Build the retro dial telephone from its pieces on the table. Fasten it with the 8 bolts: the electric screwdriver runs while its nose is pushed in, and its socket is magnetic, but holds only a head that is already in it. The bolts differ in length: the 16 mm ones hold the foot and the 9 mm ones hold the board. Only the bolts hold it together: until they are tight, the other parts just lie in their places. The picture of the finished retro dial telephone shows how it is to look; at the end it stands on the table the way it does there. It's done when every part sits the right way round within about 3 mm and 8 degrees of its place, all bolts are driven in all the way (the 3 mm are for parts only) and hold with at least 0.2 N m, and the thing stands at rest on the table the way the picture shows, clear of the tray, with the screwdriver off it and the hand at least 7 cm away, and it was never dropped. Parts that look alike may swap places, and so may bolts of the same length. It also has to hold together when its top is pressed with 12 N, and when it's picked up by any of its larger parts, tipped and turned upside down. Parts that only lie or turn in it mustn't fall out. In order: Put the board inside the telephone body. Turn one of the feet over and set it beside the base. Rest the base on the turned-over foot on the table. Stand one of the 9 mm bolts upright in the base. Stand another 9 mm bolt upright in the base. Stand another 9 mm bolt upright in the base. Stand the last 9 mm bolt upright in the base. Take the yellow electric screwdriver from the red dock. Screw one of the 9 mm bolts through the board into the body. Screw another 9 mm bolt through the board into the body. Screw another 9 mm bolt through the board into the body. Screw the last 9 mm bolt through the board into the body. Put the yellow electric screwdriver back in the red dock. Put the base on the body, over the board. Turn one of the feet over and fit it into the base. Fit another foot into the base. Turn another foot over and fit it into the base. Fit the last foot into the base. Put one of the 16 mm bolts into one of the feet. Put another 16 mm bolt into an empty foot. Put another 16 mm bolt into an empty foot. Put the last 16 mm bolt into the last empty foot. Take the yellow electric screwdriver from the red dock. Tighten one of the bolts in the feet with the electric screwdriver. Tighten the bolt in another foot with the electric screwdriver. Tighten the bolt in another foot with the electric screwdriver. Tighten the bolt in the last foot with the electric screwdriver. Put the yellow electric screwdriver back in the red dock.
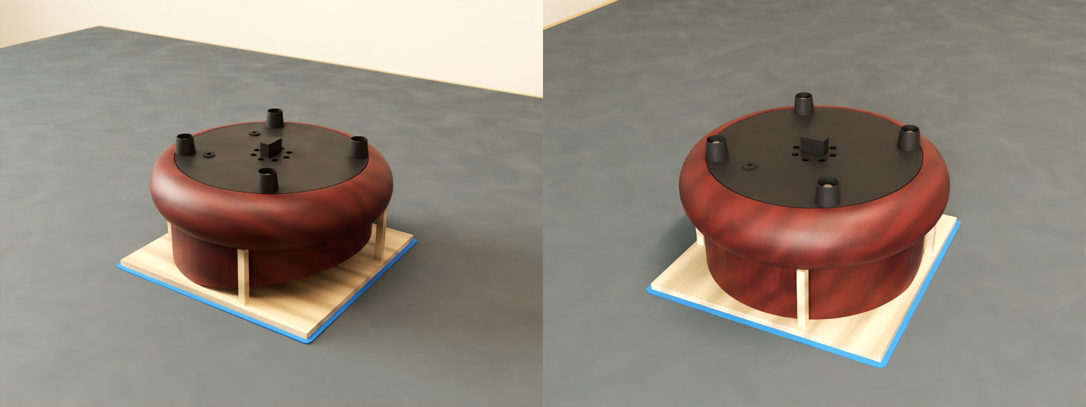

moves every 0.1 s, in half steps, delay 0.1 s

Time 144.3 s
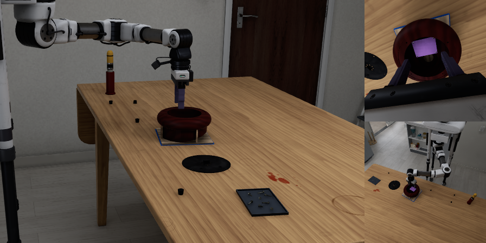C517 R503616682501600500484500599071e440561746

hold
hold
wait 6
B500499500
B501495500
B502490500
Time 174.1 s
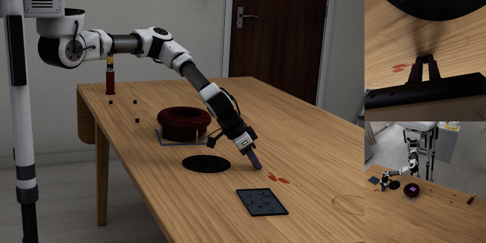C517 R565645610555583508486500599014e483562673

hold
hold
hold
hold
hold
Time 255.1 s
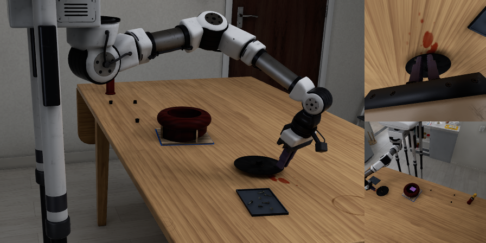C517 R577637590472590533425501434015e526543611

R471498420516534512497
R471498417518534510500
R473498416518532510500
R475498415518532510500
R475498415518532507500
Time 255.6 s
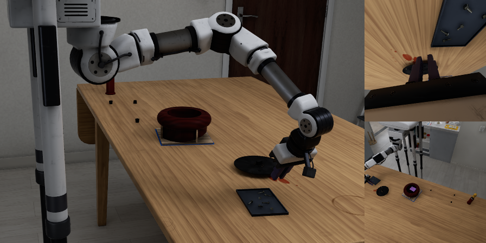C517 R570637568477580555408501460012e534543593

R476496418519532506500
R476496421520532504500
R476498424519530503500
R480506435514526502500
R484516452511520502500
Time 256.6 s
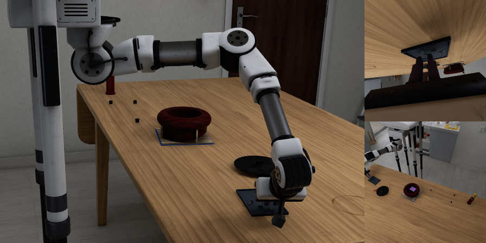C517 R562641541497566575400501495012e538550566

hold
hold
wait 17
R502502501500498500500
R503504503500496500500
R503508503
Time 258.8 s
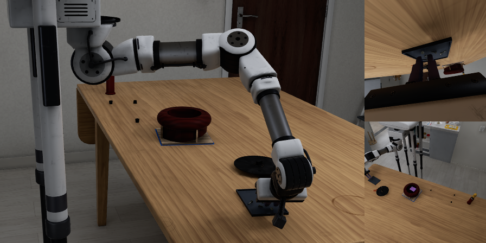C517 R563642542496566575400501494012e538550566

R503510503500498500500
R502510501500498500500
R500508500
R500506500
R500504500
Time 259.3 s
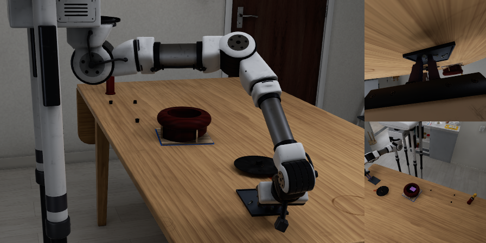C517 R563644542495565575400501493012e539552565

hold
hold
hold
R500500500
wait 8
R500500500500500500494
hold
hold
hold
hold
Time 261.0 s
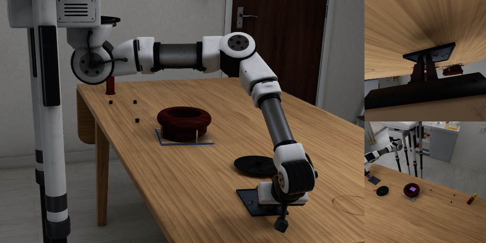C517 R563644542495565575400501493006e539552565

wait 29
R500492500
R499480502
R503472515493502499500
R507470535484504500500
R510470556477508499500
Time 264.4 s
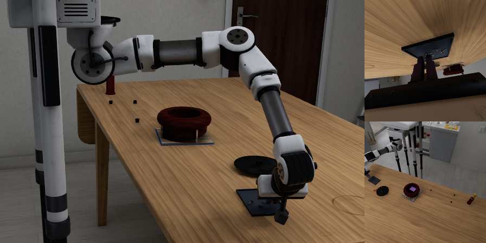C517 R564639545496569572400501494006e538546572

R511470570470512501500
R511472576467512501500e464452633
R514478576465512501500e454478642
R514484576465514501500
R513488577463514503500
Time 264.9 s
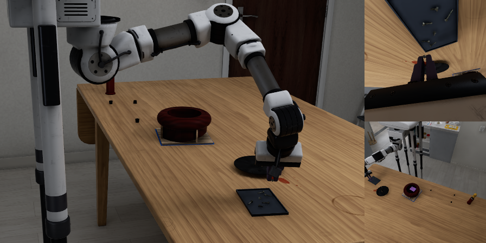C517 R567633565503588548400501506006e527536606

R509490579465512504500
R507496580465512504500
R509498579464514506500
R508500576465514507500
R510500577465512507500
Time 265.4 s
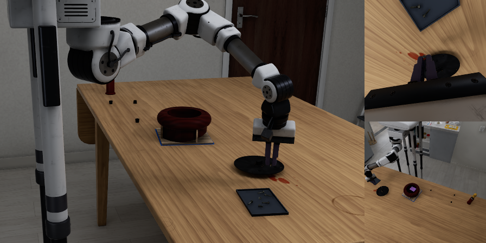C517 R569631586503599517402500518006e507536633

R511504579467512508500
R511506579467514508500
R511510579465514510500
R510512580465514510500
R507516580467514511500
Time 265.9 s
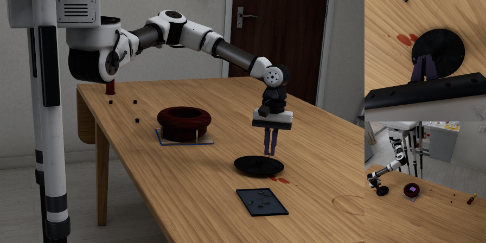C517 R571633607496599485405500530006e493549646

R506518579468514512500
R507520577468512512500
R506522566472512511500
R504524551479510509500
R502522531488506505500
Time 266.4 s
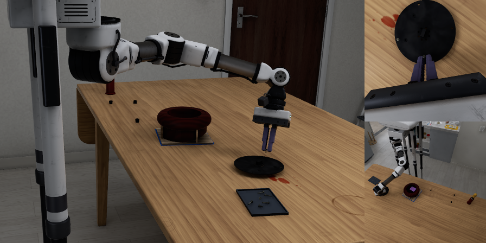C517 R572638626483590461408500540006e495564645

R501522514
R500516503
R500506500502500501500
hold
hold
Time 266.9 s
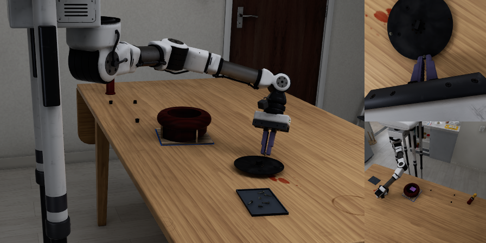C517 R573641627481589459409500541006e496567644

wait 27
R501502498
R501504496
hold
hold
hold
hold
hold
hold
hold
hold
hold
hold
R500502500
R500504500
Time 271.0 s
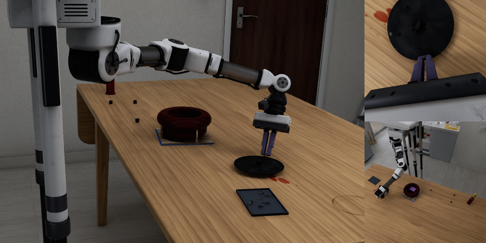C517 R573642627481589459409500541006e496567644

R500506500
hold
R500504500
hold
hold
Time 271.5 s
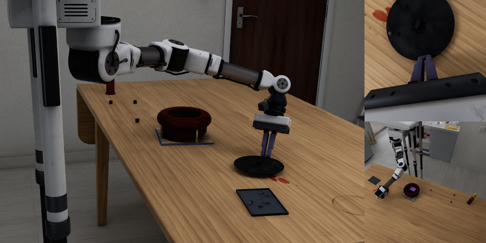C517 R573643627481589459409500541006e497567644

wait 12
R500500500500500500505
hold
hold
hold
hold
hold
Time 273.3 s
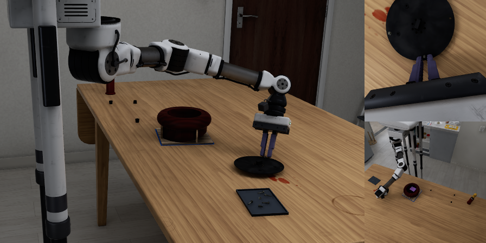C517 R573643627481589459409500541011e497567644

hold
hold
hold
hold
hold
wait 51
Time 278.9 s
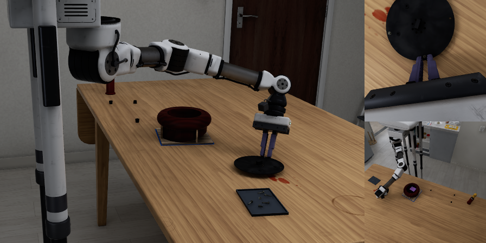C517 R573643627481589459409500541011e497567644

hold
hold
hold
hold
hold
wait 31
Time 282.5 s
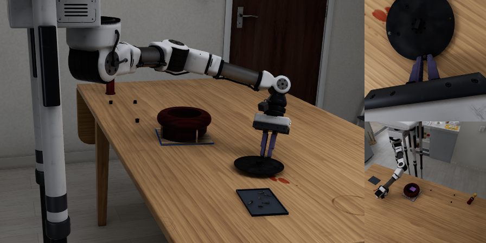C517 R573643627481589459409500541011e497567644

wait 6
R502494501
R502484501
R501474493504500498500
R498470477510498495500
R493472459518496492500
R488476447526496488500
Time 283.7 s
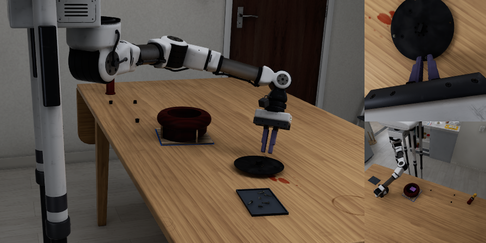C517 R573637624484592464408500540011e493561646

R485480437530494486504
R484484433533494486500
R484488433533494486500
R485492434533494486500
R487494436535494488497
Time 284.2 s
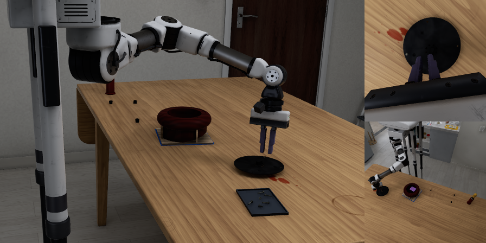C517 R569633607497600492406500535015e492545646

R488496437535494488500
R488496437535492488500
R487496436533492489500
R487498433533494489500
R482500432535494490500
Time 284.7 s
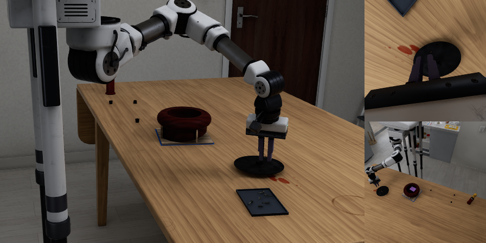C517 R566632590508597523404500529012e507534632

R482502432536494489500
R485502432536494489500
R485506432535492490500
R487508433535492490500
R485510434535494493500
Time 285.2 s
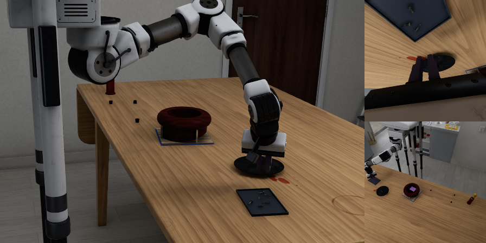C517 R562633571514584553403501524012e526535607

R483512437535494493500
R483520446529494494500
R488526458521496494500
R493528475513498498500
R495526490
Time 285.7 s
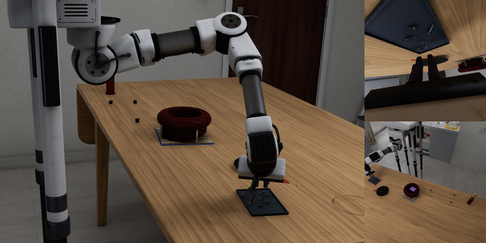C517 R558638557515566573402501519012e536544584

R498520499
hold
R500502500
hold
hold
hold
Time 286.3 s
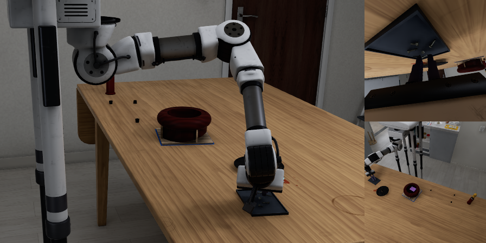C517 R558641557515566574402501519012e537546583

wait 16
R502504501500498500500
R504506501500496500500
R504506501500496500500
R502506501500496500500
R499508502
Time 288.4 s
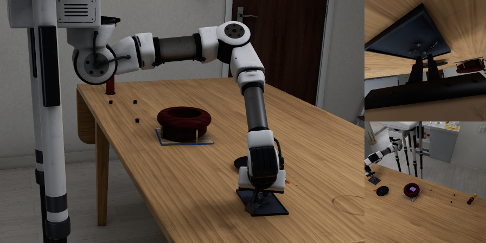C517 R559642557513566574401501517012e537548583

R499508502
R500508500
hold
R500502500
hold
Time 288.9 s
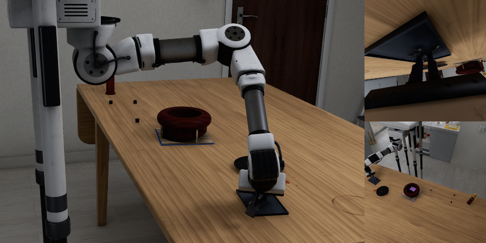C517 R558644557513566574401501516012e537549583

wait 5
R500500500500500500494
hold
hold
hold
hold
R500500500500500500497
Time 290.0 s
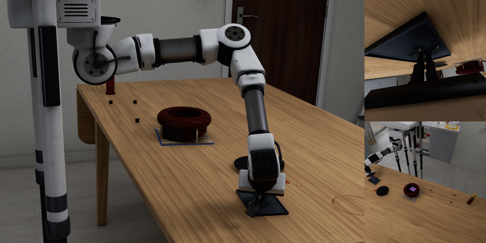C517 R558644557513566574401501516006e537549583

hold
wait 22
R500492500
R500482500
R498476509494494500500
R494476522487488502500
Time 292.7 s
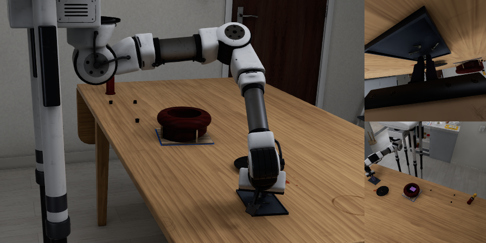C517 R558642557512566574401501516006e536546584

R492480533482482503500
R489486538476476503500
R486490541473474501500
R487490542473474498500
R487492542473474498500
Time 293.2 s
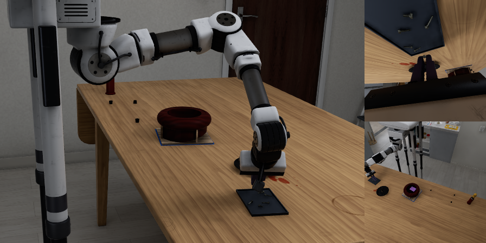C517 R556637566498580561400501496006e529540604

R487496542473474498500
R490498542474474496500
R490498539474474496500
R491498537474474493500
R491498537475474492500
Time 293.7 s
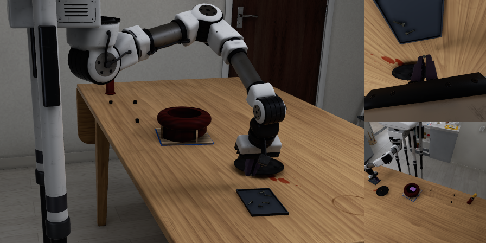C517 R553636577490592538404501472006e515538625

R492498540475474492500
R493500542474474491500e429512570
R493502542475474489500
R495502543476474488500
R495500543478474486500
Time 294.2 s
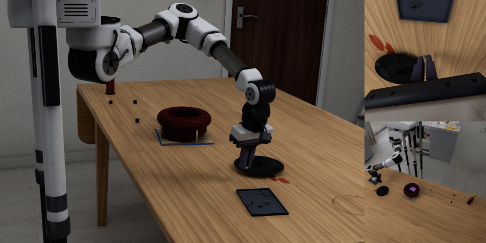C517 R551636588492599514413500450006e497541642

R495500543479474485500
R497500543479474485500
R497502543479474482500
R499502541480474480500
R499504541482474481500
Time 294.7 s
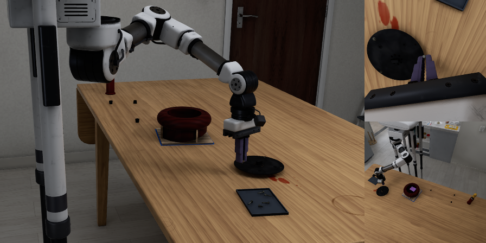C517 R549636600507600494428501431006e474545653

R499504541482474481500
R497504543483474480500
R498504546484474478500
R498504546486474477500
R497506543487476478500
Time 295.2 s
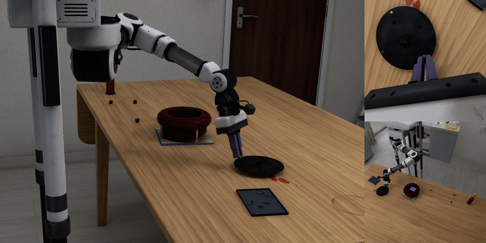C517 R549637611528594483447500415006e453552658

R498510536490480481500
R500516524493486486500
R500520513
R500516506
R500508503500498500500
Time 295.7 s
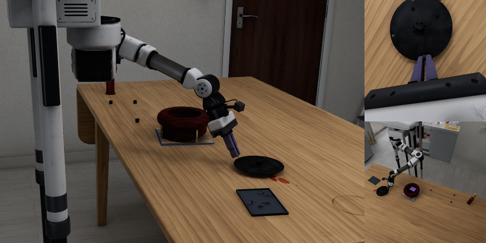C517 R548641618542589481458500409006e444558658

R500502500
hold
hold
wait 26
R498500499
R497502497
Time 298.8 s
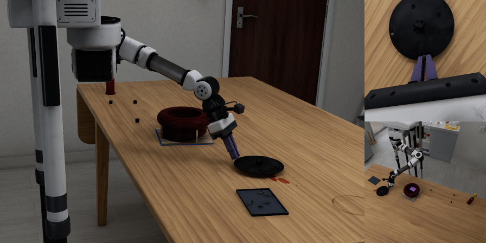C517 R548641618542589481459500409006e444558658

hold
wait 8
R501502498
hold
hold
hold
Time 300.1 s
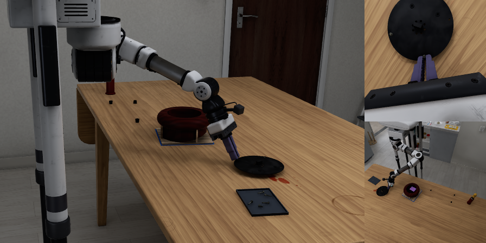C517 R548642617542589481459500409006e444559658

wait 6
R500502500
hold
R500504500
hold
R500504500
R500504500
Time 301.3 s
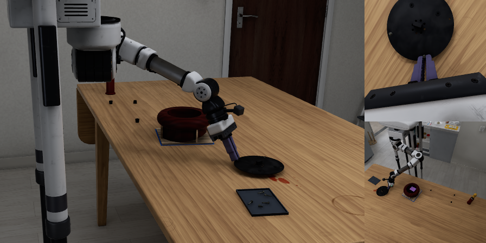C517 R548642618542589481459500409006e444559658

R500504500
hold
hold
hold
hold
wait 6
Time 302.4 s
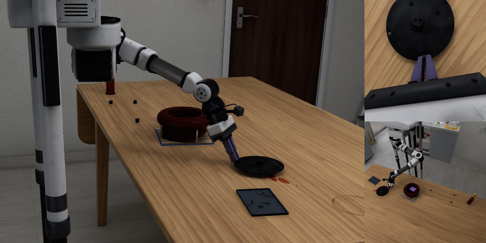C517 R548643618542589481459500409006e444559658

hold
hold
hold
hold
R500500500500500500505
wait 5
